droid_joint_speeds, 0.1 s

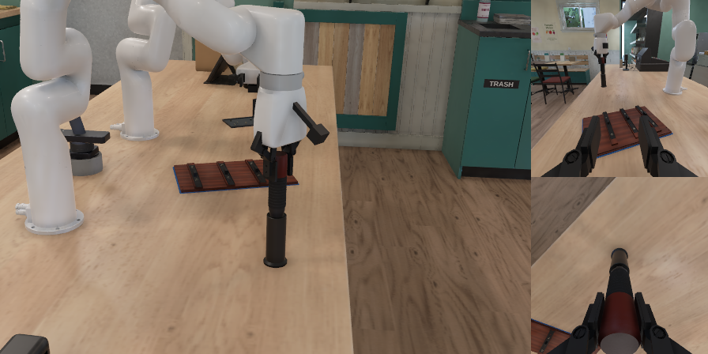R joints -15 10 3 108 0 63 27, 566 -442 209, 0 0 -100, -64 -77 0, 34. L joints -61 21 33 132 59 96 31, 430 271 209, 1 -100 1, -100 -1 0, 45. Camera 629 -1479 593, -8 93 -37, 100 9 2

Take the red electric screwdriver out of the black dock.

[0.00, 0.00, 0.00, 0.00, 0.00, 0.00, 0.00, 1.00, 0.00, 0.00, 0.00, 0.00, 0.00, 0.00, 0.00, 0.50]
